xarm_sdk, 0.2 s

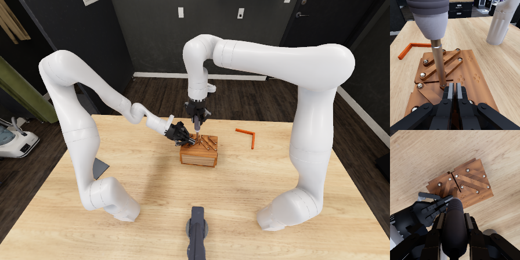R 393 21 1078, 0 1 -100, -50 -86 0, 29. L 383 55 923, -16 -87 -46, -98 18 0, 4. Camera -84 4 1581, 64 4 -77, 6 -100 0
right.set_servo_cartesian([392.8, 21.5, 1078.3, -179.9, 0.4, -30.2])
right.set_gripper_position(287)
left.set_servo_cartesian([382.7, 55.1, 923.1, -179.9, -62.3, -100.2])
left.set_gripper_position(35)

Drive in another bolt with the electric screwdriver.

right.set_servo_cartesian([391.8, 20.8, 1073.0, -179.6, 0.8, -30.1])
right.set_gripper_position(193)
left.set_servo_cartesian([383.0, 55.6, 921.5, -180.1, -62.0, -100.0])
left.set_gripper_position(54)
